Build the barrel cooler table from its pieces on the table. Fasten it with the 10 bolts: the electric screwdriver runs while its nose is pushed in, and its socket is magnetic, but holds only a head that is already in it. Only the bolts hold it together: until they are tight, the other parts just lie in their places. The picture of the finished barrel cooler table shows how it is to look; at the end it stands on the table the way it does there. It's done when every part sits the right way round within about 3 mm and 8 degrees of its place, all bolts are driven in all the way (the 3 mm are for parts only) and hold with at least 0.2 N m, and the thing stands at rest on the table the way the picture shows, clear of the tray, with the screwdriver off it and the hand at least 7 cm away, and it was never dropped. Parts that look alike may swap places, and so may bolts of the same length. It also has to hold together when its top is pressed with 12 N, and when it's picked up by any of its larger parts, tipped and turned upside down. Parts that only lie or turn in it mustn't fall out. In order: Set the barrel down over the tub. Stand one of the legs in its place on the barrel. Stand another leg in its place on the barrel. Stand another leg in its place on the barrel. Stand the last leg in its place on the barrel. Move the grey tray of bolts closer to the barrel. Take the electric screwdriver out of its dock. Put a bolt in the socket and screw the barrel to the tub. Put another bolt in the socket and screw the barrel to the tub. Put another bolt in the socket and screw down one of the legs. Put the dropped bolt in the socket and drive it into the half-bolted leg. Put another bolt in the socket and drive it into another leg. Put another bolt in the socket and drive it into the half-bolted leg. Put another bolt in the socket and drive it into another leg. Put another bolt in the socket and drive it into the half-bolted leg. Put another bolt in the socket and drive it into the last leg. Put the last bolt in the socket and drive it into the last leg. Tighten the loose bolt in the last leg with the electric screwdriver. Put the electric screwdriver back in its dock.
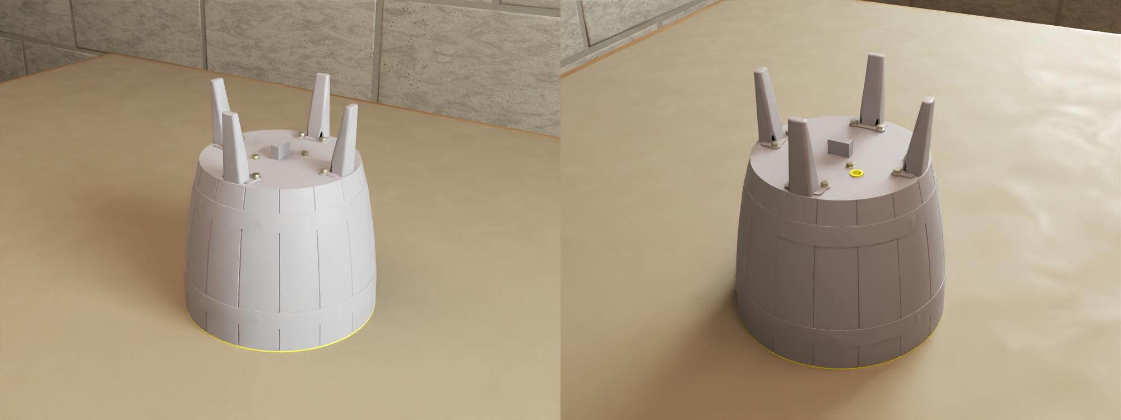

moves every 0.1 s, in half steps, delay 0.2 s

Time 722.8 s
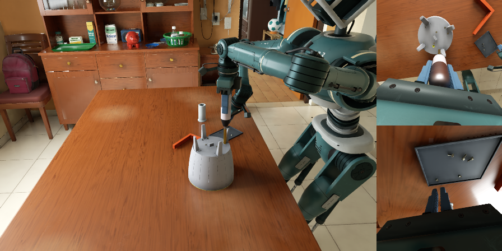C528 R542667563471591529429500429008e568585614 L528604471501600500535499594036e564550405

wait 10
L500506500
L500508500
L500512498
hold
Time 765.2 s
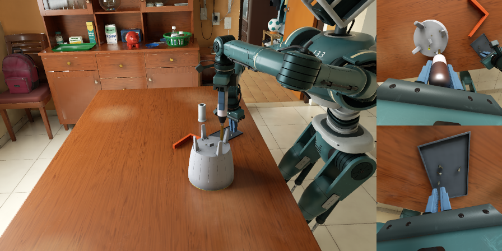C528 R549669546512599509437500578008e567595609 L526603477501600501535499594036e561549410

R500516502 L500508500
R500512500 L500512500
R498510500 L502512500
R498508500 L502510502
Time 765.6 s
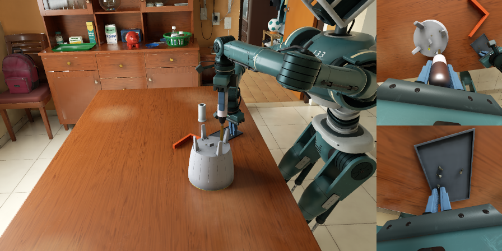C528 R549673546512599509437500578008e567597608 L526604477500600501535499594036e561550410

L500508502
L498508502
hold
L498508500
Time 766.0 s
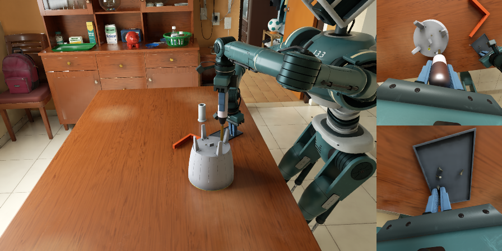C528 R549674546512599509437500578008e567598608 L526604477500600500535500594036e561550410

L500508498
hold
L502506498
L502506500
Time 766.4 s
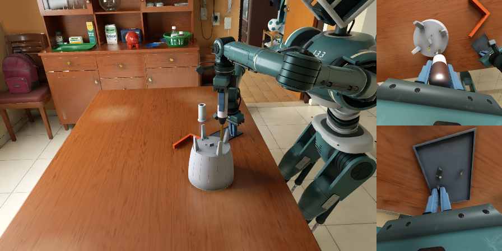C528 R549674546512599509437500578008e567598608 L526605476501600501535499594036e561550410

L500506502
hold
hold
hold
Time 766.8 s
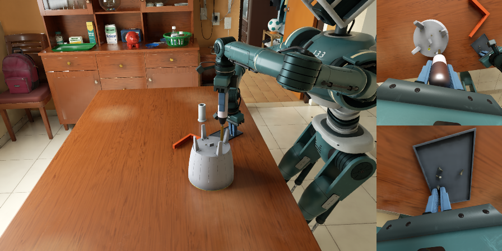C528 R549674546512599509437500578008e567598608 L526604477500600500534500594036e561550410

hold
L500508500
hold
hold
